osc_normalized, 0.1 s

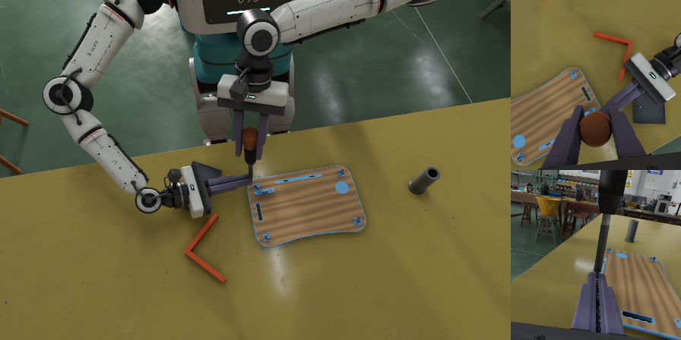R 449 -56 71, -17 96 -23, 98 17 0, 2. L 459 -48 247, 33 -12 -94, -33 -94 0, 35. Base. Camera 806 -93 871, -43 7 -90, 16 99 0

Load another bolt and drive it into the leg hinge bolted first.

[0.000, 0.000, 0.000, 0.000, 0.000, 0.000, 0.99, -0.001, 0.006, -0.004, 0.001, 0.003, 0.103, 0.61, 0.000, 0.000, 0.000]
